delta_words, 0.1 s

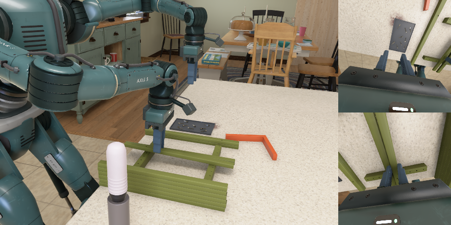R -19 400 762, -4 100 1, -28 0 -96, 17. L 88 281 1044, 0 100 0, -29 0 -96, 34. Base. Camera 452, 1 36 93, 100 -2 0

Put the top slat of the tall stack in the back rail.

R down 3 away 1 tipaway 0 close 17 L right 0 B500500500
